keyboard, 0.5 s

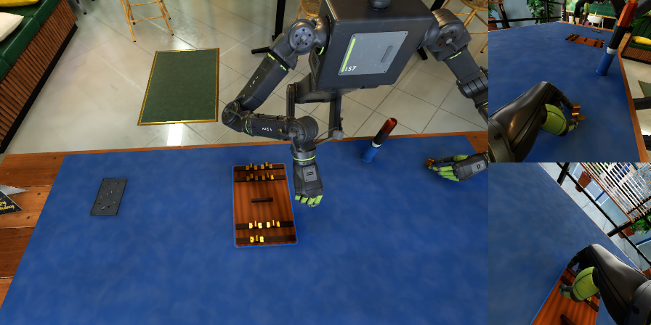R 178 691 313, 0 100 0, 22 0 -98, 23, tips 16 20 124, 15 74 126, 7 43 74, -10 40 66, -21 39 59. L 705 801 487, -43 74 51, 76 0 65, 10, tips 15 -29 124, 15 -65 126, 7 -43 75, -10 -40 66, -22 -39 59. Base. Camera 824, -2 85 53, 100 2 0

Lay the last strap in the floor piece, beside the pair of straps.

R> x1 L> a10 r7 w11 thumb 0 1 0 index 0 -2 0
